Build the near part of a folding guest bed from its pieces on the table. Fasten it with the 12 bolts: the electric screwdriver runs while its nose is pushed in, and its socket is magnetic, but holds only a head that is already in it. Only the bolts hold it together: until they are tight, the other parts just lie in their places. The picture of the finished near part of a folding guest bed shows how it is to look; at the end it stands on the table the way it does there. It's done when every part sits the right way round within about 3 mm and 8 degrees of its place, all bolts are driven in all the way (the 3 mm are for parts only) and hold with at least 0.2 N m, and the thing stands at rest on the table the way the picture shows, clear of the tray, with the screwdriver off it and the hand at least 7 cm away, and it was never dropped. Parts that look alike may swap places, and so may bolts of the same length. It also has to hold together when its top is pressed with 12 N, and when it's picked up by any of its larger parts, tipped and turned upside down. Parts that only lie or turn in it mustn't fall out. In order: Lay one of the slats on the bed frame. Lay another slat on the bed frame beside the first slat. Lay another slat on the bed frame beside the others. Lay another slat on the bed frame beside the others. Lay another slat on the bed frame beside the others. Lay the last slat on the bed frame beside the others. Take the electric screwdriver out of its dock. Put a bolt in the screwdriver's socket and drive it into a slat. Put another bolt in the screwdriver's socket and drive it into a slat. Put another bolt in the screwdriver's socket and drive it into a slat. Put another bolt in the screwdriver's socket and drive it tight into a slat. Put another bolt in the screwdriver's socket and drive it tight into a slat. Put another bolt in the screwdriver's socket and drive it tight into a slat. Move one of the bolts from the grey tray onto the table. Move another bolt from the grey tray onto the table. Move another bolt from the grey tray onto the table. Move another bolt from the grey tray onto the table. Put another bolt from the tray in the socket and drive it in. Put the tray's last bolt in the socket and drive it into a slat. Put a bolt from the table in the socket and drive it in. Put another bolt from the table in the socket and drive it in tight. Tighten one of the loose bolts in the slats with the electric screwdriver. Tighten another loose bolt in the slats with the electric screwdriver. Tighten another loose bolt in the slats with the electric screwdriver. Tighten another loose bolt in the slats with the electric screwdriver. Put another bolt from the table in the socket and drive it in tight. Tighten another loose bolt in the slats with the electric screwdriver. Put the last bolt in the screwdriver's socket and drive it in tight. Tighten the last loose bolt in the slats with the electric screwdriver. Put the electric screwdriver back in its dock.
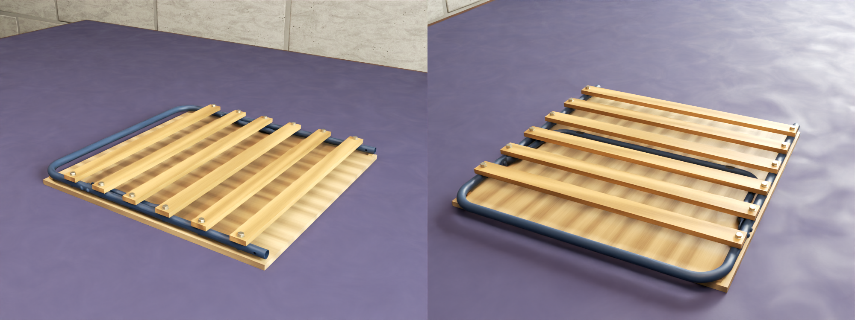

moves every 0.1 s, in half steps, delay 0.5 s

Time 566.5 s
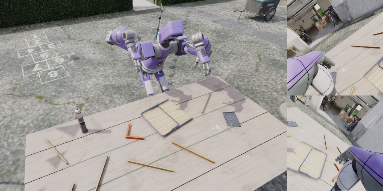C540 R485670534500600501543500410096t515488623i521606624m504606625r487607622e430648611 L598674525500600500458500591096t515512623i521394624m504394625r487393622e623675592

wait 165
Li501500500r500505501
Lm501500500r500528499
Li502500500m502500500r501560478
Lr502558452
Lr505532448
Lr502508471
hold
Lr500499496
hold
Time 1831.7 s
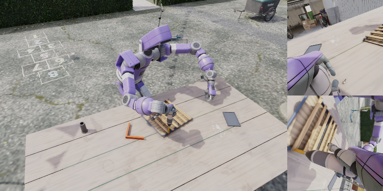C540 R552718452575563482504522597000t571592579i521534581m505536571r488543547e473710485 L629758540470595491472500596004t518467606i518439608m506456575r490460566e612682630

hold
hold
R500498500
R500500500
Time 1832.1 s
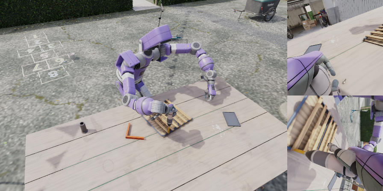C540 R552718452575563482504522597000t571592579i521534581m505536571r488543547e473710485 L629758540470595491472500596004t518467606i518439608m506456575r490460566e612681630

R500504500
R500506500
R501508502
R502510499
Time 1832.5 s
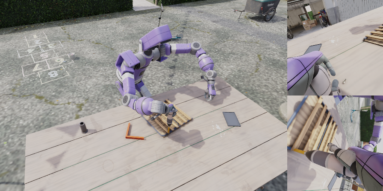C540 R552718452575563482504522597000t571592579i521534581m505536571r488543547e473710485 L629758540470595491472500596004t518467606i518439608m506456575r490460566e612681630

hold
hold
hold
R500508500
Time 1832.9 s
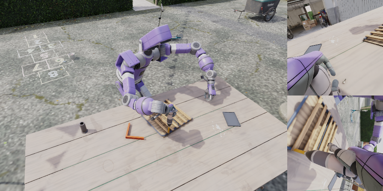C540 R552719452575563482504523597000t571593579i521534581m505536571r488543547e473710485 L629758540470595491472500596004t518467606i518439608m506456575r490460566e612681630

hold
hold
hold
hold
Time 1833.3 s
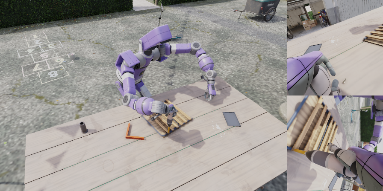C540 R552719452575564482504523597000t571593579i521534581m505536571r488543547e473710485 L629758540470595491472500596004t518467606i518439608m506456575r490460566e612682630

hold
R500508500
hold
hold
